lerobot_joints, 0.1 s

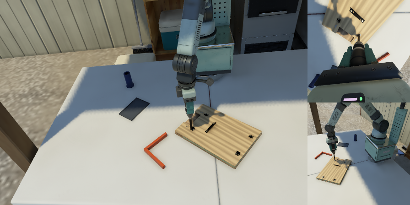R joints -3 40 -16 110 19 33 55, 454 -97 921, 0 0 -100, 99 17 0, 36. Camera 1205 -51 1654, -72 -19 -67, -10 98 -16
{"j1.pos": -3.5, "j2.pos": 39.8, "j3.pos": -15.6, "j4.pos": 109.9, "j5.pos": 19.0, "j6.pos": 32.6, "j7.pos": 55.3, "grip.pos": 38}

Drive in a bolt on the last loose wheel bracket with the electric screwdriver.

{"j1.pos": -3.5, "j2.pos": 39.9, "j3.pos": -15.8, "j4.pos": 109.9, "j5.pos": 18.7, "j6.pos": 32.9, "j7.pos": 55.4, "grip.pos": 0}
